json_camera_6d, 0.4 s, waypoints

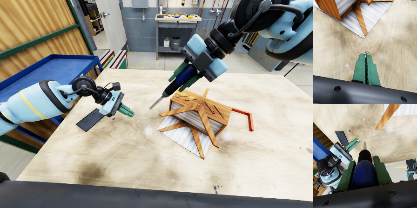R 66 -66 328, -57 53 63, 72 69 7, 34. L -120 46 487, 66 54 53, -17 79 -59, 2. Base. Head 3 48. Camera 545, 0 -67 -74
{"right": {"position": [0.066, -0.066, 0.328], "rotation": [0.402, -0.494, 0.771, 0.719, 0.692, 0.069], "gripper": 0.034}, "left": {"position": [-0.120, 0.046, 0.487], "rotation": [0.731, -0.299, -0.613, -0.171, 0.789, -0.590], "gripper": 0.002}, "base": [0.000, 0.000, 0.000], "head": [0.055, 0.835]}

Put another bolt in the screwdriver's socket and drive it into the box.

{"right": {"position": [0.066, -0.067, 0.326], "rotation": [0.401, -0.495, 0.771, 0.718, 0.693, 0.071], "gripper": 0.024}, "left": {"position": [-0.061, 0.031, 0.453], "rotation": [0.674, -0.460, -0.578, -0.067, 0.742, -0.668], "gripper": 0.000}, "base": [0.000, 0.000, 0.000], "head": [0.055, 0.835]}
